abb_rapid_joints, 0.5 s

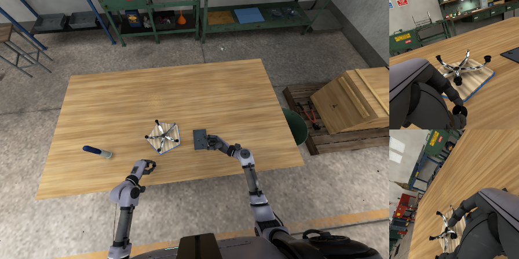R joints -14 7 105 79 -55 32, 401 -86 172, 0 100 0, 91 0 -42, 27, tips 15 18 125, 23 75 125, 5 44 74, -11 40 66, -27 38 59. L joints -31 13 116 41 -36 -9, 328 233 81, 16 -40 -90, -98 7 -20, 5, tips 15 -30 124, 21 -56 126, 5 -45 65, -12 -42 58, -28 -39 53. Torso joints 563. Base. Camera 215 -7 890, 36 -4 -93, -12 -99 0
T_ROB_R: MoveAbsJ [-13.6,7.5,104.7,78.7,-55.4,31.8], vmax, fine, tool0;
T_ROB_R: g_MoveTo 26.8;
T_ROB_R: Set_thumb [14.5,17.7,124.6];
T_ROB_R: Set_index [23.0,75.1,125.5];
T_ROB_R: Set_middle [5.0,43.9,73.8];
T_ROB_R: Set_ring [-11.3,39.9,65.7];
T_ROB_R: Set_little [-27.0,37.6,59.0];
T_ROB_L: MoveAbsJ [-31.2,13.3,115.7,41.0,-36.2,-9.4], vmax, fine, tool0;
T_ROB_L: g_MoveTo 5.1;
T_ROB_L: Set_thumb [14.9,-30.5,124.4];
T_ROB_L: Set_index [21.2,-56.4,126.4];
T_ROB_L: Set_middle [5.0,-44.7,65.1];
T_ROB_L: Set_ring [-11.6,-41.7,58.3];
T_ROB_L: Set_little [-27.5,-39.4,52.8];
Set_torso [563.2];
Set_base [0.0,0.0,0.0];

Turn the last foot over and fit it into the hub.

T_ROB_R: MoveAbsJ [-13.7,3.2,105.0,74.6,-56.6,31.8], vmax, fine, tool0;
T_ROB_R: g_MoveTo 26.6;
T_ROB_R: Set_thumb [14.6,17.5,124.6];
T_ROB_R: Set_index [22.6,75.2,125.5];
T_ROB_R: Set_middle [5.0,43.9,74.0];
T_ROB_R: Set_ring [-11.5,40.1,65.0];
T_ROB_R: Set_little [-27.4,37.7,58.2];
T_ROB_L: MoveAbsJ [-26.1,14.0,111.1,77.7,-38.2,-33.7], vmax, fine, tool0;
T_ROB_L: g_MoveTo 0.0;
T_ROB_L: Set_thumb [16.8,-38.7,122.8];
T_ROB_L: Set_index [20.2,-48.4,122.9];
T_ROB_L: Set_middle [5.0,-44.7,65.0];
T_ROB_L: Set_ring [-11.4,-40.9,58.8];
T_ROB_L: Set_little [-27.1,-38.7,53.5];
